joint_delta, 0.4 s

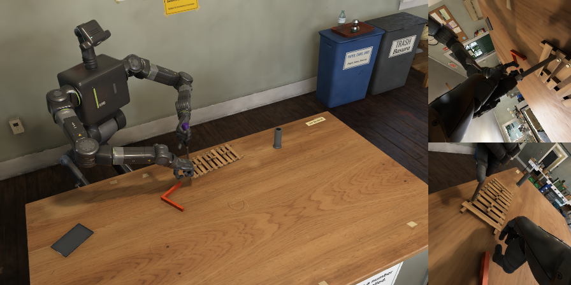R joints 75 22 -91 71 92 -43 -26, 549 -8 801, 0 0 -100, 37 93 0, 3, tips 18 34 106, 18 60 108, 6 43 75, -10 40 66, -21 39 59. L joints 37 52 -51 117 -134 21 109, 515 111 928, 95 -16 -28, 19 98 7, 0, tips 65 -96 79, 21 -29 73, 5 -27 62, -11 -25 57, -29 -45 74. Torso joints 281. Base. Camera 1502 -984 2001, -50 63 -59, 81 59 -5

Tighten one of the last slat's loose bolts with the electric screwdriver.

R500499500498501500499500t500500499i500500500m500500500r500500499l500500500 L496494492484503486486500t500500501i501500495m500499499r500499498l500500500 B500500500
